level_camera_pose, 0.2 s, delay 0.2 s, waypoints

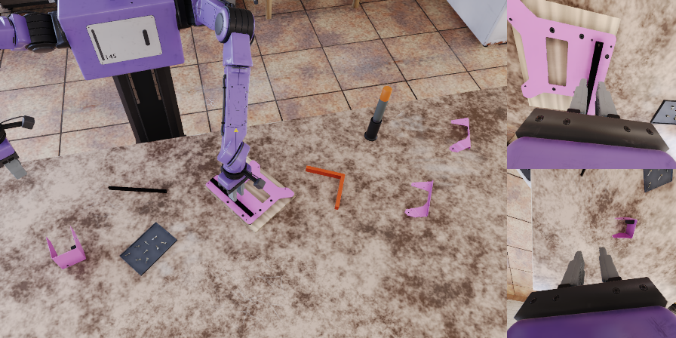R -618 884 620, 0 100 0, 64 0 -77, 30. L -56 1104 678, 0 100 -1, -71 -1 -71, 20. Base. Camera 1932, 0 82 57, 100 0 0
R345721405500600500564500423030 L486776419500600499429499429020 B500500500

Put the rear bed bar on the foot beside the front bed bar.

L486768419500600500430500429044
